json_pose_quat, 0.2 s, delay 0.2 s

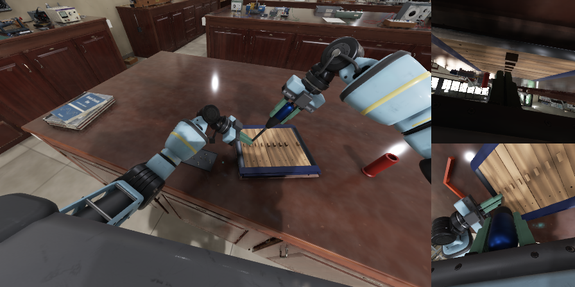R 626 -118 203, -5 42 -91, -17 -90 -41, 35. L 619 -42 66, 8 -81 -58, 100 10 0, 2. Base. Head 12 50. Camera 199 15 520, 63 13 -76, 20 -98 0
{"right": {"position": [0.626, -0.118, 0.203], "rotation": [0.214, -0.973, 0.081, 0.042], "gripper": 0.035}, "left": {"position": [0.619, -0.042, 0.066], "rotation": [0.341, 0.597, 0.657, -0.310], "gripper": 0.002}, "base": [0.000, 0.000, 0.000], "head": [0.202, 0.866]}

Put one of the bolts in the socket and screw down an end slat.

{"right": {"position": [0.626, -0.117, 0.203], "rotation": [0.215, -0.972, 0.081, 0.040], "gripper": 0.025}, "left": {"position": [0.619, -0.043, 0.067], "rotation": [0.343, 0.597, 0.656, -0.311], "gripper": 0.014}}
